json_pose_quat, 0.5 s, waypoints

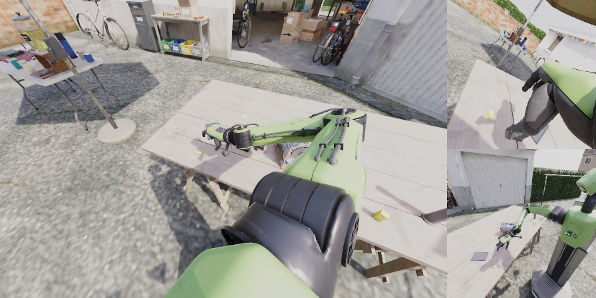R 474 -376 162, 39 0 -92, 92 -1 39, 51, tips 15 2 124, 15 92 125, 6 44 74, -10 40 66. Base. Head -48 50. Camera 101 -58 687, 43 -48 -76, -74 -67 0
{"arm": {"position": [0.474, -0.376, 0.162], "rotation": [0.142, 0.697, 0.688, 0.143], "gripper": 0.051, "thumb": [0.015, 0.002, 0.124], "index": [0.015, 0.092, 0.125], "middle": [0.006, 0.044, 0.074], "ring": [-0.010, 0.040, 0.066]}, "base": [0.000, 0.000, 0.000], "head": [-0.838, 0.871]}

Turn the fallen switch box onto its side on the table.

{"arm": {"position": [0.481, -0.459, 0.159], "rotation": [0.128, 0.861, 0.454, 0.188], "middle": [0.006, 0.044, 0.075]}, "head": [-0.836, 0.872]}
